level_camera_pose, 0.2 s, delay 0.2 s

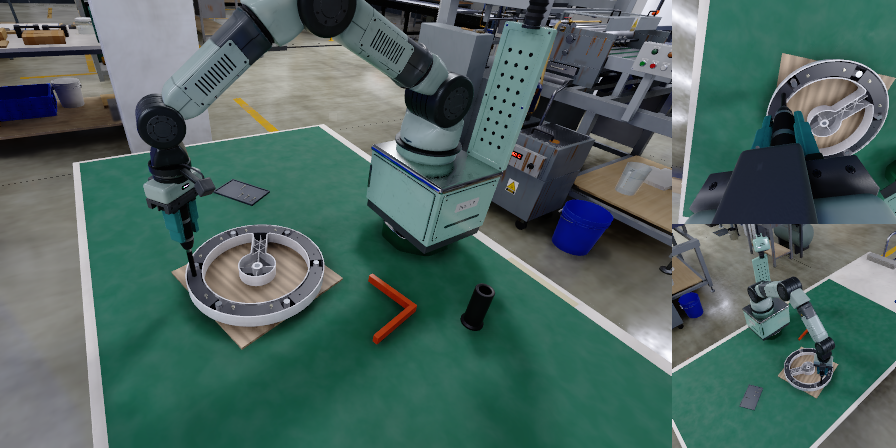R -273 452 582, 0 100 0, 38 0 92, 29. Camera 616, 4 58 81, 100 -6 0
R432613396500600500538500592029

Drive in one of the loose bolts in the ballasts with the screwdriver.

R432614396500600500538500592000
